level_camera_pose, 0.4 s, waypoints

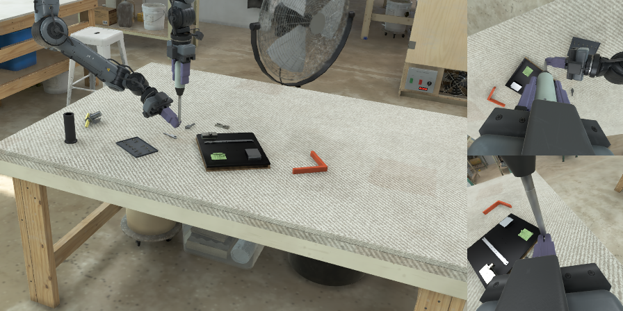R -159 747 1715, 72 46 -52, -58 0 -81, 2. L -145 582 1707, 0 100 0, -66 0 75, 35. Base. Camera 1663, 3 45 89, 100 -6 0
R460687679572546448442500419002 L464645677500600500434500575035 B500500500

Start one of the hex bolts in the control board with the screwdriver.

R460686678575546451445500416000 L464646677500600499434501575000
